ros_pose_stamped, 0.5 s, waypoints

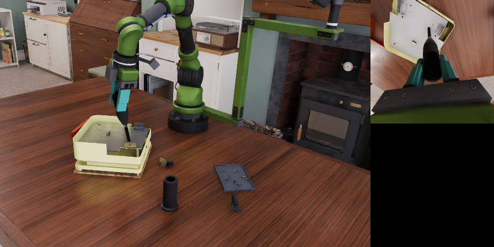R 438 91 992, 5 -20 -98, 26 95 -18, 37. Camera 1057 870 1362, -70 -59 -40, -66 75 5
pose: {position: {x: 0.4382, y: 0.0914, z: 0.9922}, orientation: {x: 0.128, y: 0.986, z: -0.096, w: 0.038}}
gripper: {position: 0.0368}

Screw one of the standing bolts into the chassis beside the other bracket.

pose: {position: {x: 0.4458, y: 0.1014, z: 1.0191}, orientation: {x: 0.127, y: 0.987, z: -0.095, w: 0.034}}
gripper: {position: 0.0269}
